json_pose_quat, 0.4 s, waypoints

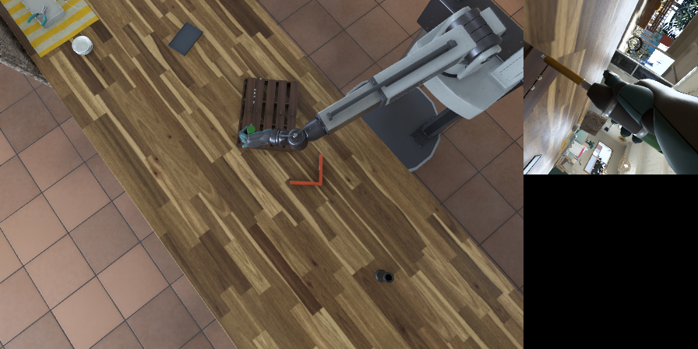R 799 -295 170, 1 -97 -25, 99 5 -13, 0, tips 65 96 78, 21 45 88, 5 36 83, -11 35 78, -28 42 74. Base. Camera 1005 122 1434, -11 -17 -98, -79 61 -2
{"arm": {"position": [0.799, -0.295, 0.170], "rotation": [0.408, 0.517, 0.598, -0.458], "gripper": 0.000, "thumb": [0.065, 0.096, 0.078], "index": [0.021, 0.045, 0.088], "middle": [0.005, 0.036, 0.083], "ring": [-0.011, 0.035, 0.078], "little": [-0.028, 0.042, 0.074]}, "base": [0.000, 0.000, 0.000]}

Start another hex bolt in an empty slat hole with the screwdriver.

{"arm": {"position": [0.799, -0.294, 0.167], "rotation": [0.407, 0.518, 0.598, -0.456], "thumb": [0.065, 0.095, 0.079], "index": [0.022, 0.044, 0.083], "middle": [0.005, 0.034, 0.076], "ring": [-0.012, 0.035, 0.073], "little": [-0.028, 0.042, 0.073]}}
